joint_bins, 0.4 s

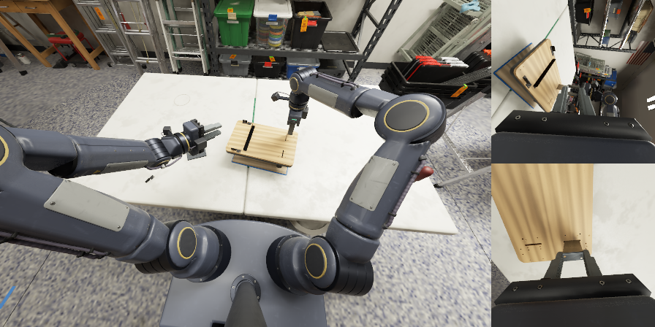R joints 2 47 27 72 -43 76 -47, 570 -144 160, 2 -6 -100, 98 -17 3, 38. L joints 10 6 -5 135 104 44 117, 447 149 254, 73 -63 -26, 20 -17 96, 21. Torso joints 455. Base. Camera 41 7 694, 52 5 -85, 10 -100 0

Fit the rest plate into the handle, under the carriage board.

129 132 126 132 126 119 130 0 128 128 128 128 128 128 128 48 128 128 128 128
